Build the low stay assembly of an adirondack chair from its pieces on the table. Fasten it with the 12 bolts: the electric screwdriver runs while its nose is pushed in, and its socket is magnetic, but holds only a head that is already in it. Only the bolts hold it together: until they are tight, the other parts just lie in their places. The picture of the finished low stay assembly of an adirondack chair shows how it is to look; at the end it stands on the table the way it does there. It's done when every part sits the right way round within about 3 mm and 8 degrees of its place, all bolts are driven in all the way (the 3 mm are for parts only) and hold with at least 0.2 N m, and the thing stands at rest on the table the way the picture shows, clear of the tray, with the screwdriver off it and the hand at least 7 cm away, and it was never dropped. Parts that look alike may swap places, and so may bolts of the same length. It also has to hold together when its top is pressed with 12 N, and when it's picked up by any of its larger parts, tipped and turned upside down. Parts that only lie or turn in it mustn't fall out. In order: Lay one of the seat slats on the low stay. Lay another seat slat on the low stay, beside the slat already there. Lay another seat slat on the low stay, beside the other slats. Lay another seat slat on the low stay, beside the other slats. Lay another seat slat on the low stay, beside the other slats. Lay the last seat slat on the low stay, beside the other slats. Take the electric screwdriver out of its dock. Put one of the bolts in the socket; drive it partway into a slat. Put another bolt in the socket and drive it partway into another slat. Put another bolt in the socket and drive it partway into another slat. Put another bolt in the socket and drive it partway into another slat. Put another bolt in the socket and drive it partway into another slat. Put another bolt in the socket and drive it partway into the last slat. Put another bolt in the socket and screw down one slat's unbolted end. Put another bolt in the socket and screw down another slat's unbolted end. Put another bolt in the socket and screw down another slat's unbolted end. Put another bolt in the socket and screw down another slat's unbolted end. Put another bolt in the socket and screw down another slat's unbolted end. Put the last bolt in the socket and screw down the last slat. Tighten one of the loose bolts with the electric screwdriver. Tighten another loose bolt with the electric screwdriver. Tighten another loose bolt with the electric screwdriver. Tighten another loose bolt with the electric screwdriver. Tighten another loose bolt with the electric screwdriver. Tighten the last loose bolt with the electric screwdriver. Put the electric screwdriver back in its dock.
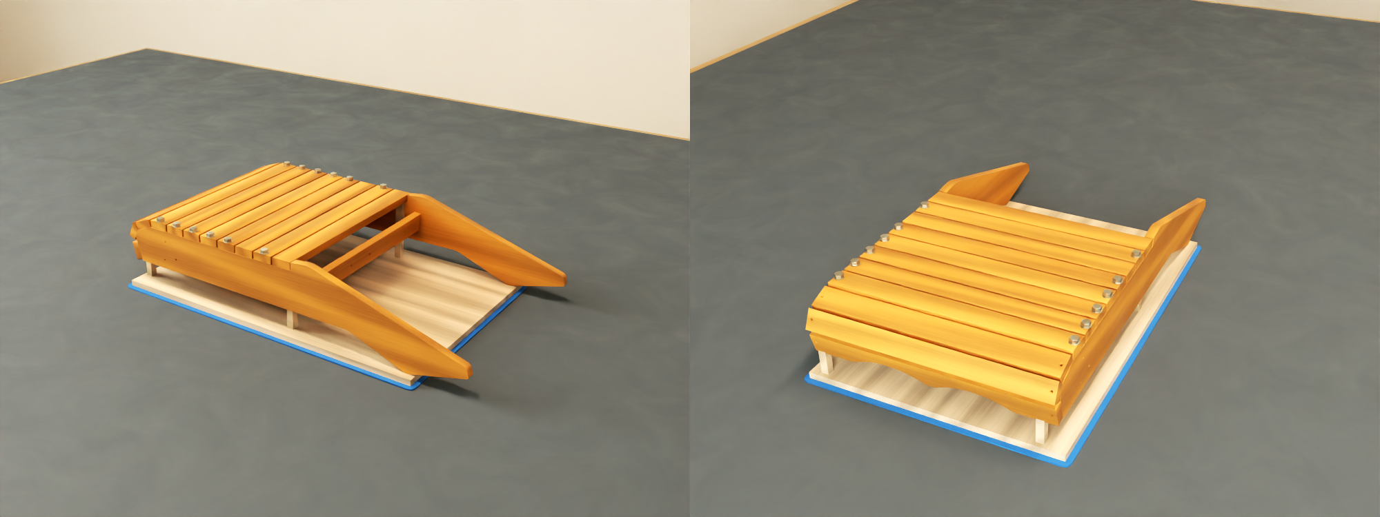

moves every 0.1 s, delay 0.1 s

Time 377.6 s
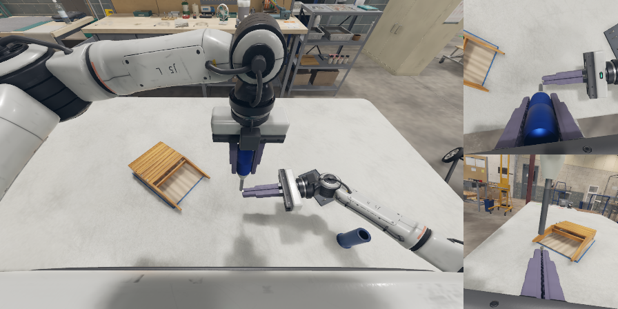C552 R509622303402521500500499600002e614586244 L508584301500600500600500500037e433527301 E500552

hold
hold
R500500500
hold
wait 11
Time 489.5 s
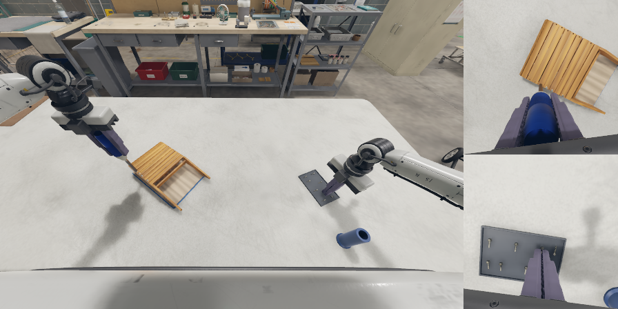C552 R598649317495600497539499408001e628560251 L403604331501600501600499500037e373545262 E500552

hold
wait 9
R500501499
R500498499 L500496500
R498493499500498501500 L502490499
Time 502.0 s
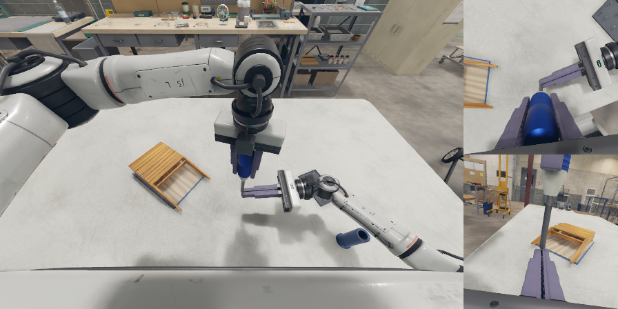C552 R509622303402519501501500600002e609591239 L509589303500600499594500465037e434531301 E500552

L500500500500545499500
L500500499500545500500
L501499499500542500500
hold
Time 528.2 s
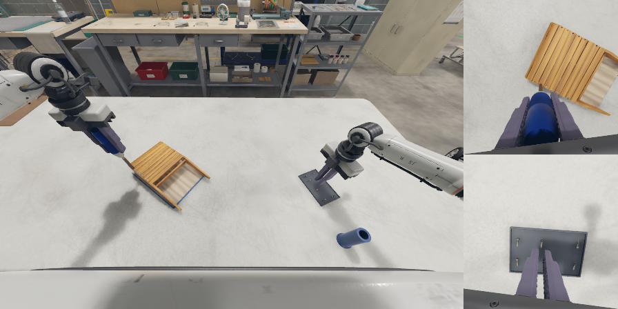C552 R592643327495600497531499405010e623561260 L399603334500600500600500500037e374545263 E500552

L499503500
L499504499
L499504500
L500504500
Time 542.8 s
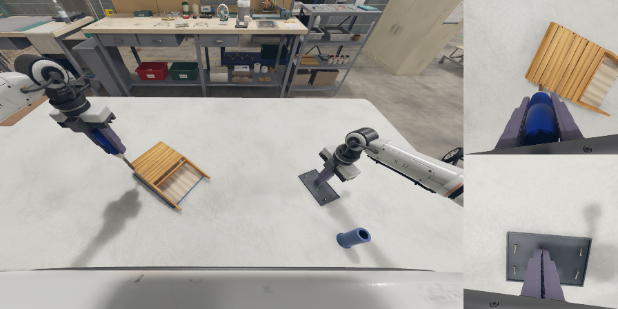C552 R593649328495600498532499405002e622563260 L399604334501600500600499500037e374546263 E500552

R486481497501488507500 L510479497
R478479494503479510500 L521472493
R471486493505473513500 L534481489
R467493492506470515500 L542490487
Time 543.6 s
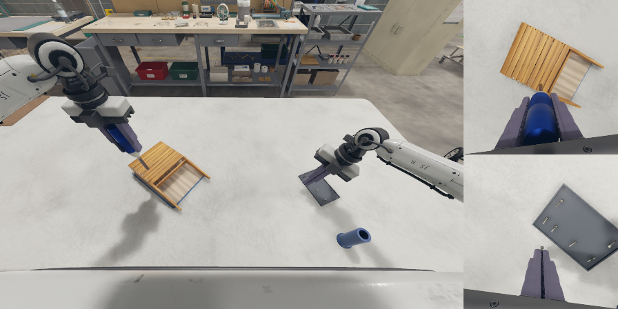C552 R572639322465594498578528444002e626561255 L423594327500600501600500500037e377545269 E500552

R466492490515472515500e500507491 L545492487e514490518
R467492491517473516500 L544493487e515489520
R467492491518474516500 L544493487e518488520
R467492491519476515500 L545491487e521487521
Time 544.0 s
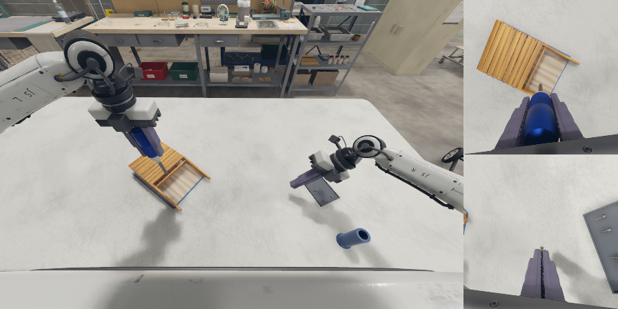C552 R557635318445583499583555490002e626564251 L443591321500600501600500500037e383541277 E500552

R467492490520477515500 L545491487e523484521
R467493490522477515500 L544493486
R468492491524478515500 L544492487
R468492491525480515500 L544493487e531490520
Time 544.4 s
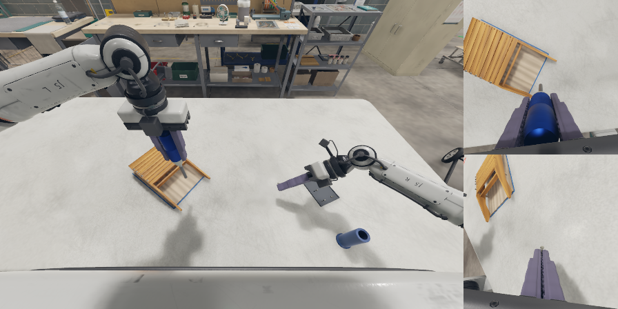C552 R541632313426567499560567543002e624571248 L465588314500600500600500500037e397536289 E500552

R469491491525482515500 L544493487e532482518
R469490491526483515500 L544492487
R469490491528485515500 L544492487
R468490491529486515500 L545492487
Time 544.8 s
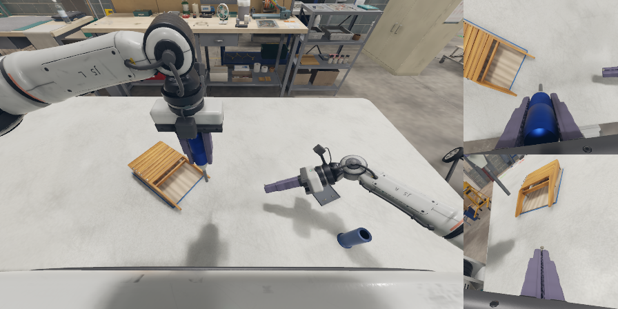C552 R527626309412548500529553580002e620578244 L485584308500600500600500500037e413529297 E500552

R468490490529488515500 L544493486
R471490491527490514500e479520490 L541493487
R477492493523493511500 L534493490
R482495494518495508500 L524497493
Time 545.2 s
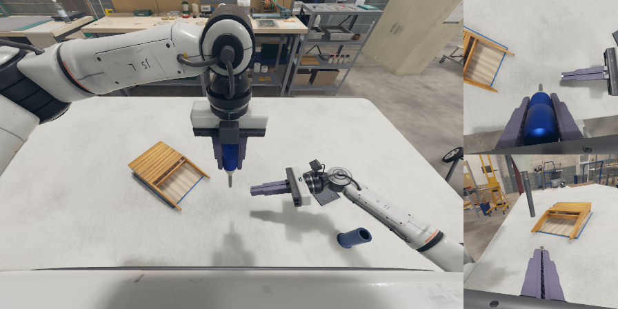C552 R515623305405530500507523597002e614587241 L501582303500600500600500500037e427527300 E500552

R487497496513497506500 L514504495
R492498498509498504500 L507506498
R496498499505499502500 L502505499
R498499499502500501500 L500502500
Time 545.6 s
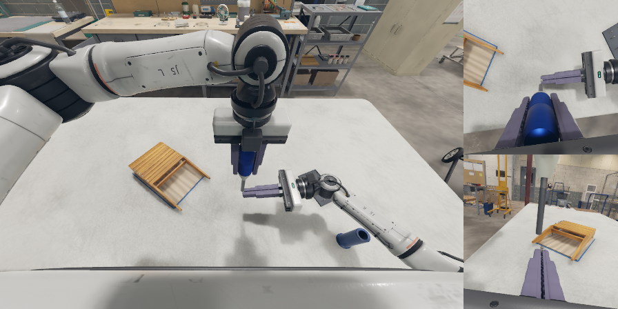C552 R509622303402520501501501600002e608592238 L509584301501600500600499500037e434528301 E500552

L500500500
hold
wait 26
L500499500
L500501502
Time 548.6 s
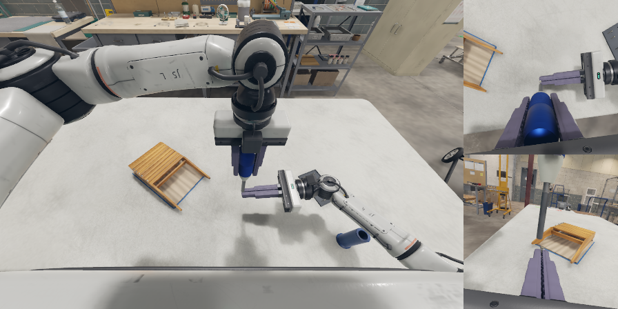C552 R509622303402519501501500600002e608593238 L509585301501600500600499500037e434528301 E500552

L500504504
L500506504
L499506503
R500499500 L499504502
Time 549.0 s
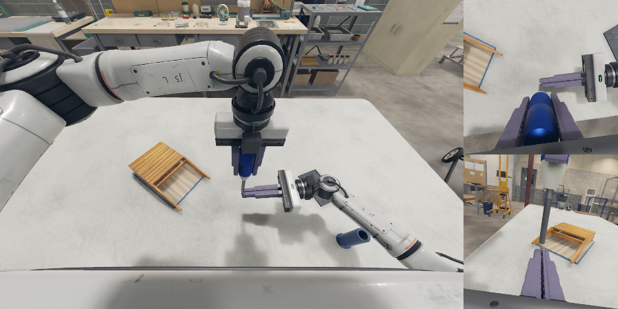C552 R509622303402519501501500600002e608593238 L509587303501600500600499500037e434529301 E500552

L500503501
L500502500
L500501499
L500501500
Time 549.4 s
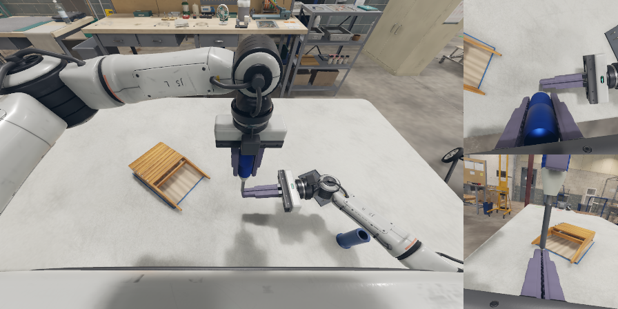C552 R509622303402519501501500600002e608593238 L509589303501600500600499500037e433530301 E500552

L500500500
hold
hold
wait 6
R500499500500499501500
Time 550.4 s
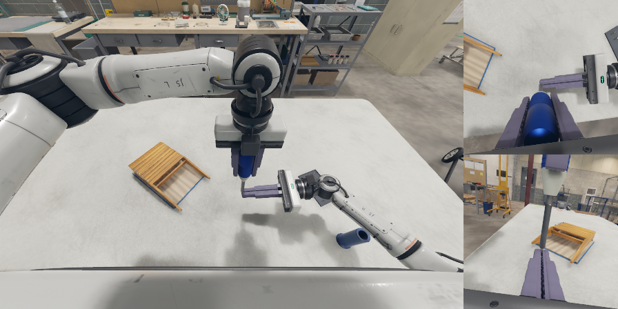C552 R509622303402520501501500600002e608593238 L509589303501600500600499500037e433530301 E500552

hold
hold
hold
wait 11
L498500501
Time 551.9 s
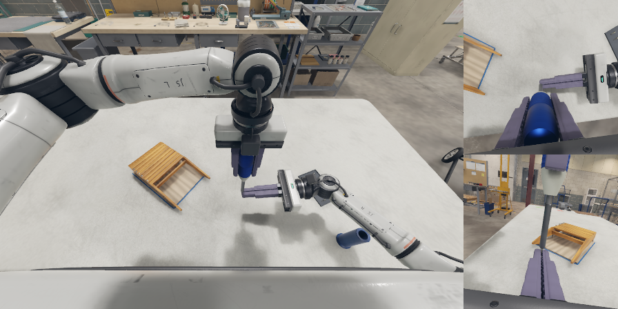C552 R509622303402519500500500600002e608593239 L509589303501600500600499500037e433530301 E500552

hold
L498499501
L500499500
L503500499
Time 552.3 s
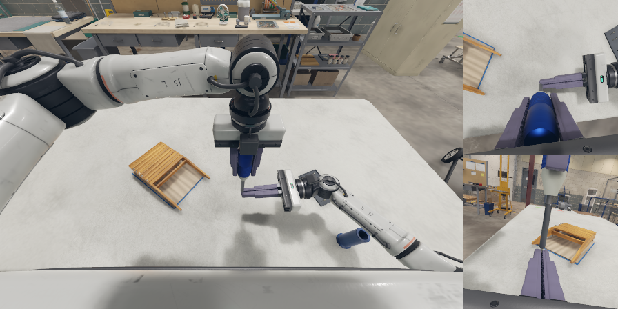C552 R509622303402519500500500600002e608593239 L509589303502600500600498500037e432531301 E500552

L504500499
hold
L500499499
L497499499
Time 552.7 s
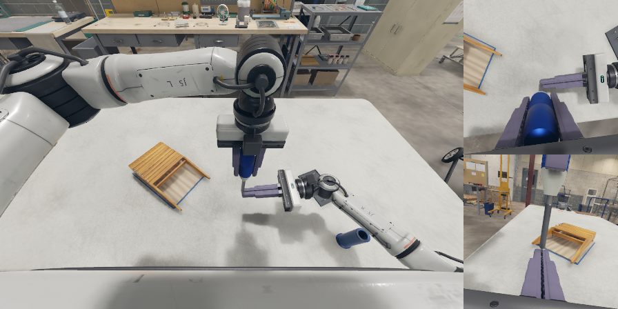C552 R509622303402519500500500600002e608593239 L509589303500600500600500500037e434530301 E500552

L496500499
L497500499
L499500500
L501499501
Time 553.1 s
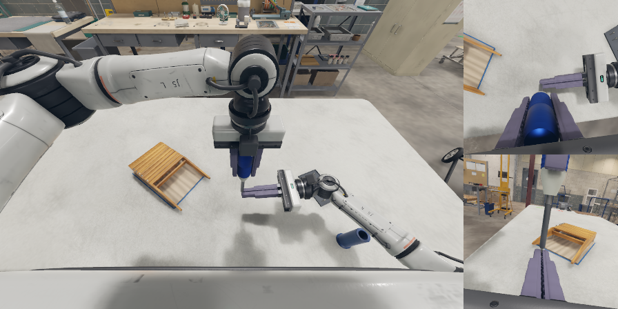C552 R509622303402519500500500600002e608593239 L509589303502600501600498500037e432531301 E500552

L502500501
hold
L500499500500509500500
L499499500500527500500
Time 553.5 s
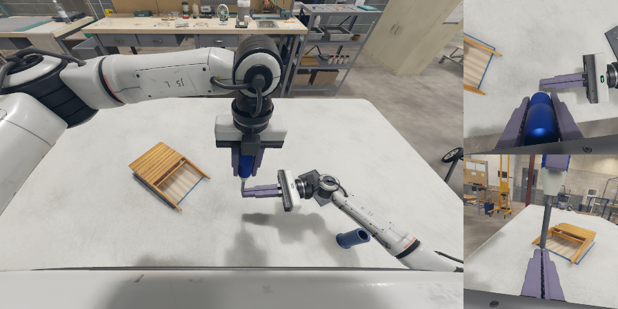C552 R509622303402519500500500600002e608593239 L509589303501600500600499494037e433530301 E500552

L500500500500540500500
L500500500500544500500
L500500500500545500500
L500499500500545500500
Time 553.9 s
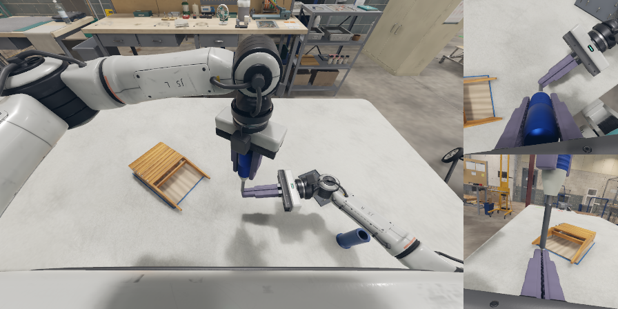C552 R509622303402519500500500600002e608593239 L509589303501600500581499442037e433531301 E500552

L500499500500545500500
L500499499500533500500
L500500499500510500500
L500500500500494500500
